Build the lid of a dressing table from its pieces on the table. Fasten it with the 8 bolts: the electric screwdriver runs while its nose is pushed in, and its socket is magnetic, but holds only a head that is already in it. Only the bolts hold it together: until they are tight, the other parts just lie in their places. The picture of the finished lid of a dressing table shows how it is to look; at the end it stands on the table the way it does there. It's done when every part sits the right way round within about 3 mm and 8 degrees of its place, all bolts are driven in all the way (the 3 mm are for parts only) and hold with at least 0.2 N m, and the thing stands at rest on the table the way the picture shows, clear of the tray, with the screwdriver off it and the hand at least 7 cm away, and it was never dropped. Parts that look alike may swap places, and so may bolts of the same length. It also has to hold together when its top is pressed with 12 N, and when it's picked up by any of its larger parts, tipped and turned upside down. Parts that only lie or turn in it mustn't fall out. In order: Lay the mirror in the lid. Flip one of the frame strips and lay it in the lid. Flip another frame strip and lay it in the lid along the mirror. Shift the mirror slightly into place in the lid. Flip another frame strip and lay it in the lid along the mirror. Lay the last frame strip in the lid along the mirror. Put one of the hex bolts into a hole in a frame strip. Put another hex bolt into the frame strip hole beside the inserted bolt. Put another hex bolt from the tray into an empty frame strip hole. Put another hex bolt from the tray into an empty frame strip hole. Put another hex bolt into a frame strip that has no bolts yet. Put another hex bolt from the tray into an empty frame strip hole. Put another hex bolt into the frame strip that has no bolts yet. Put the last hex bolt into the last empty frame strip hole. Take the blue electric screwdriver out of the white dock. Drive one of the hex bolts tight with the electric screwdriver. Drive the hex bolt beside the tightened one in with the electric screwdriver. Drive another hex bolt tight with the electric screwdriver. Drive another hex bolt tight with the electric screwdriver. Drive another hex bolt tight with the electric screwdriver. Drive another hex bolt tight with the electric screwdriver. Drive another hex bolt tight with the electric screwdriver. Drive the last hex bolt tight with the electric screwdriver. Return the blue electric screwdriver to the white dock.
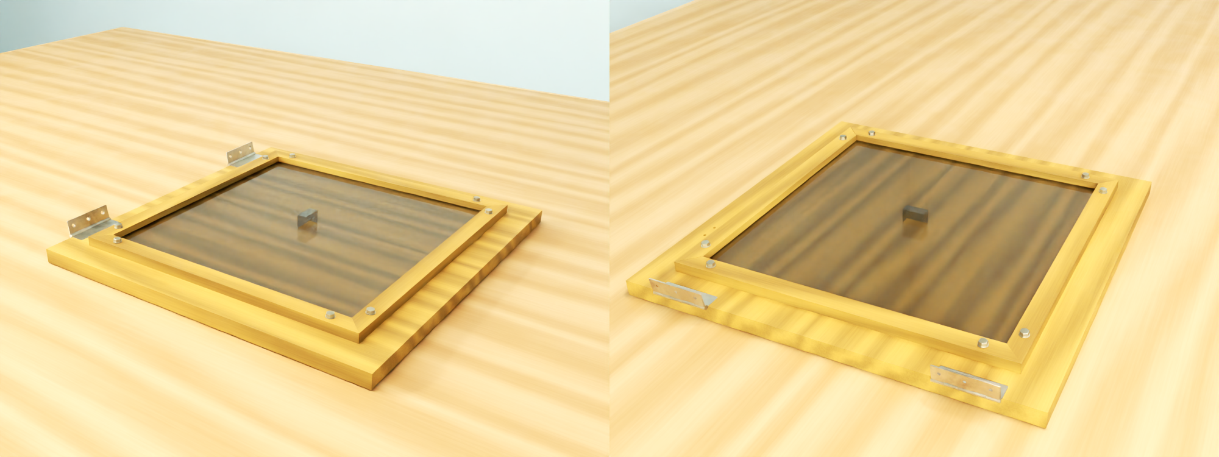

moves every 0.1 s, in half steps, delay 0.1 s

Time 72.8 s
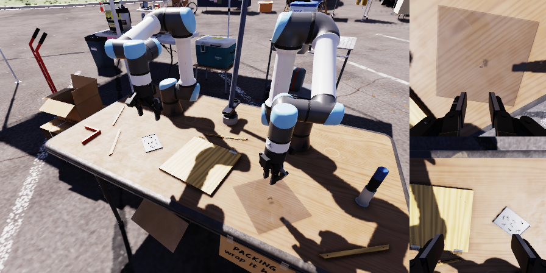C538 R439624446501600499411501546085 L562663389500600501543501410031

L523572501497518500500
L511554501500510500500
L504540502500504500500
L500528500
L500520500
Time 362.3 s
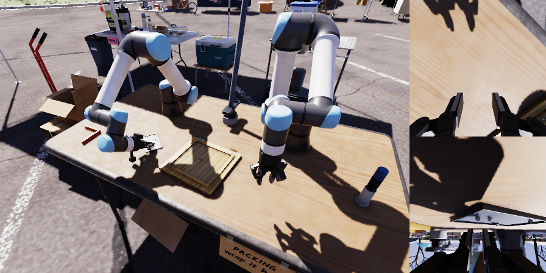C538 R424687479544557569415500553013 L556661387500600500402500480040

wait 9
R500502500
R500506500
R501510501500498500500
R501510501
R500510500
R499508499
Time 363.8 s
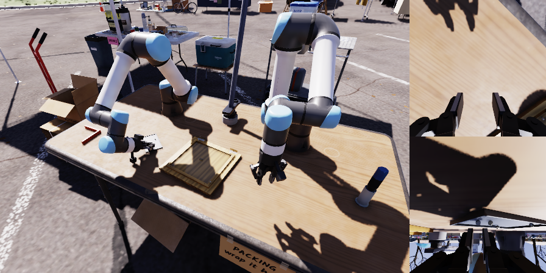C538 R424688479543557570415500553013 L556661387500600500402500480040

R500508500
R500506500
R500506500
R500504500
R500504500
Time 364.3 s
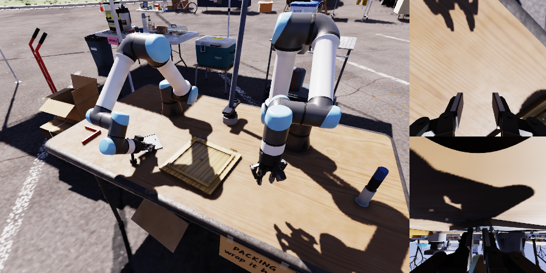C538 R424690479543557570415500553013 L556661387500600500402500480040

R500504500500500500494
hold
hold
R500500500
R500500500500500500497
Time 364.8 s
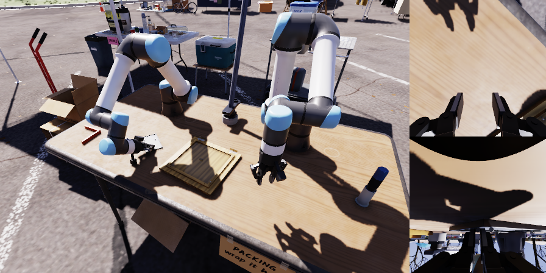C538 R424690479543557570415500553006 L556661387500600500402500480040

hold
R501504501
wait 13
R501496501
R501482501
R504464496497500503500
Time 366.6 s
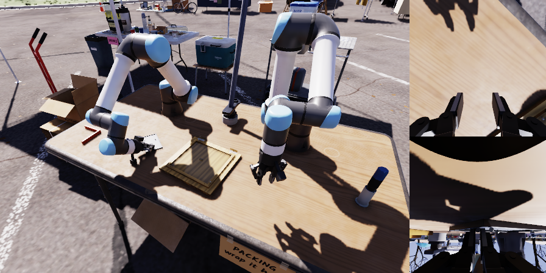C538 R424690479543557570415500553006 L556661387500600500402500480040

R514450485491496505500
R531448469485492511500
R554464449481488515500
R567478437475486517500
R567488437472486517500
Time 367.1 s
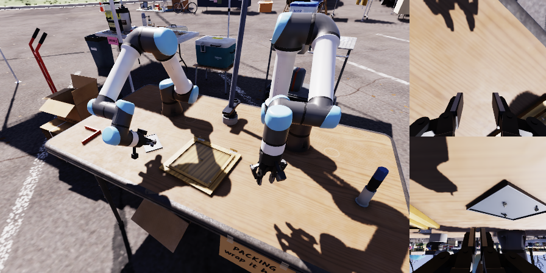C538 R431679472535567566412499548006 L557661387500600500402500480040

R566492441472488517500
R562494447471488515500
R560494447469486517500
R557494449469486517500
R555494451468488515500
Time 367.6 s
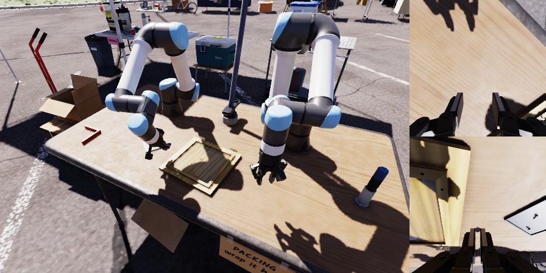C538 R449676456515586549407495536006 L557661387500600500402500480040

R556494452468488515500
R555494453468488515500
R552494453467488514500
R552496453467488514500
R556498452467488514500
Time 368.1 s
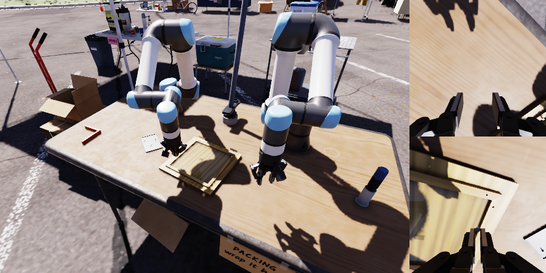C538 R464674443497597522404491527006 L556661387500600500402500480040

R555498451467488511500
R554498452467488511500
R557500449464488511500
R560500444464488511500
R563500441465488509500
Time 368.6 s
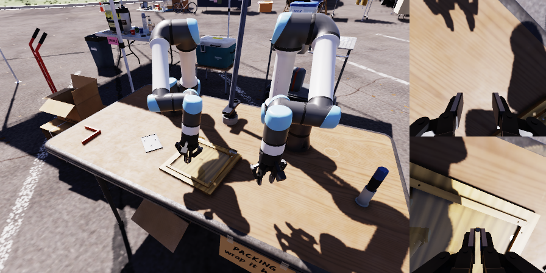C538 R480673429485598491403487519006 L556661387500600500402500480040

R566502436465490509500
R561510440468490507500
R548522454474492504500
R530532470481496503500
R511536485489498502500
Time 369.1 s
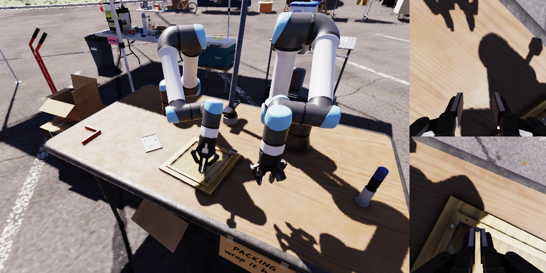C538 R497674414480591463402485514006 L556661387500600500402500480040

R502532493
R501524499
R500518500
R500510500
R499506501
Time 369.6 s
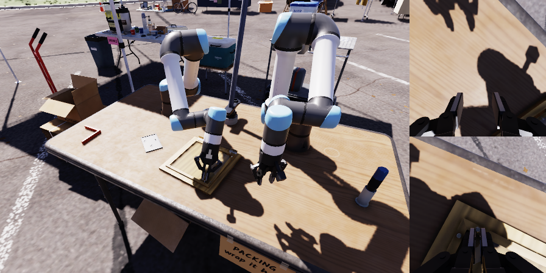C538 R498682412480588458402484514006 L557661387500600500402500480040

hold
hold
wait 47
R500502500
R500506500
R500508500
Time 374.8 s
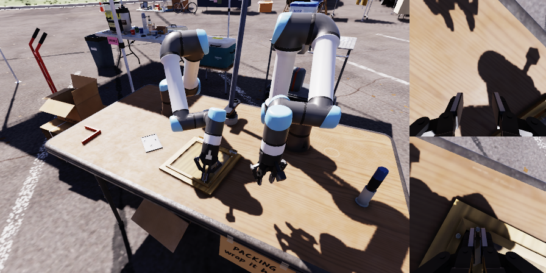C538 R498683412480588458402484514006 L556661387500600500402500480040

R500508500
R501506501
R501506501
R500504500
R500504500
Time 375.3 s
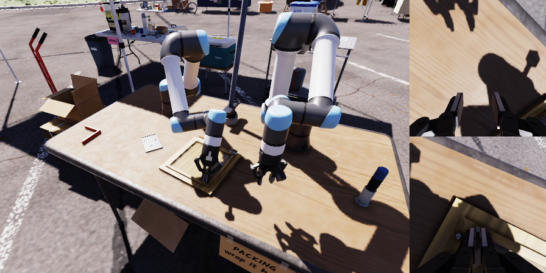C538 R498684412480588458402484514006 L556661387500600500402500480040

hold
hold
hold
R499500501
hold
R499502499
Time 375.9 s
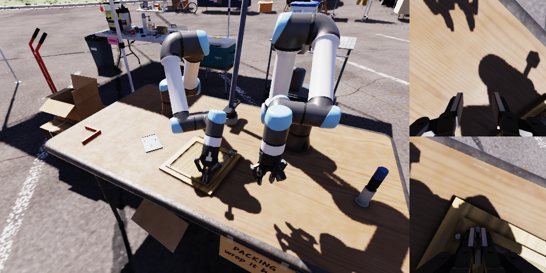C538 R498685412480588458402484514006 L556661387500600500402500480040

hold
R501502499
hold
R500502500
R500504500
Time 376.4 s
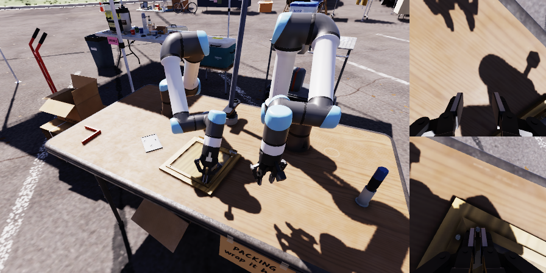C538 R498685412480588458402484514006 L556661387500600500402500480040

R500506500
hold
hold
hold
hold
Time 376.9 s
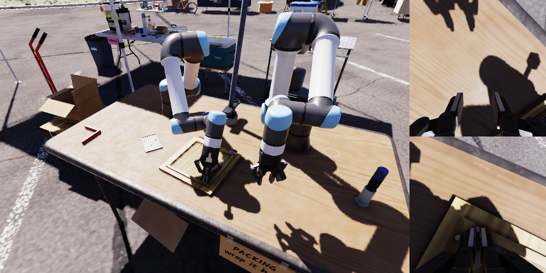C538 R498686412480588458402484514006 L556661387500600500402500480040

hold
hold
hold
hold
hold
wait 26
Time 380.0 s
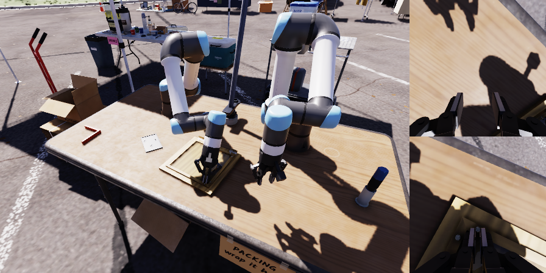C538 R498686412480588458402484514006 L556661387500600500402500480040

hold
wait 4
R500500500500500500506
hold
hold
hold
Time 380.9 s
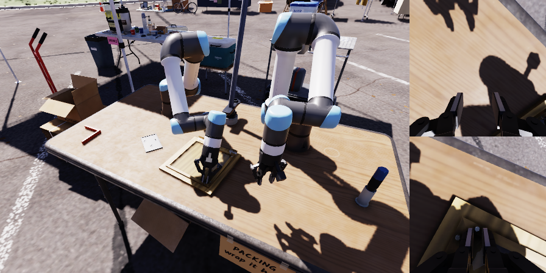C538 R498686412480588458402484514012 L556661387500600500402500480040

hold
R500488500
R500472503
R491458511504500499500
R475456523514500498500
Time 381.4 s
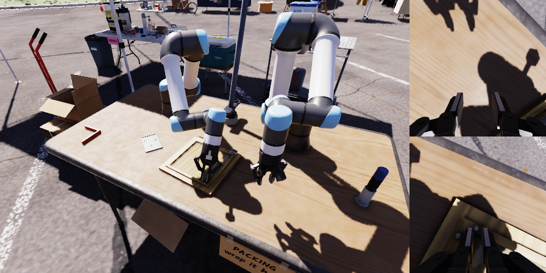C538 R498682413480589458402484514012 L556661387500600500402500480040

R454464539523502496500
R436480557532504493500
R428492564536504492500
R428494564537504494500
R434496562539504492500
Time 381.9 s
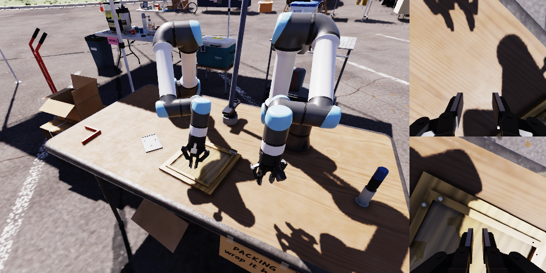C538 R483675426484597481402486513012 L557661387500600500402500480040

R436496557537504491500
R439498555537504491500
R442498552539504492500
R441498551539506492500
R442498552537506491500
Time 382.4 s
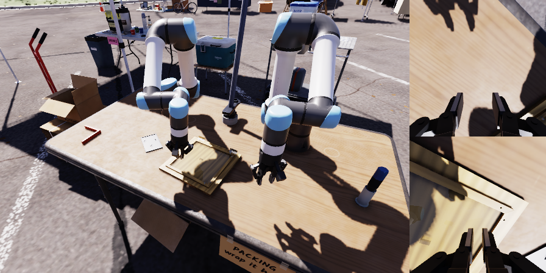C538 R467675441492599515401490512012 L556661387500600500402500480040

R442498552537506491500
R442498549537506491500
R441500548539506489500
R441502551539506489500
R441502551537506491500
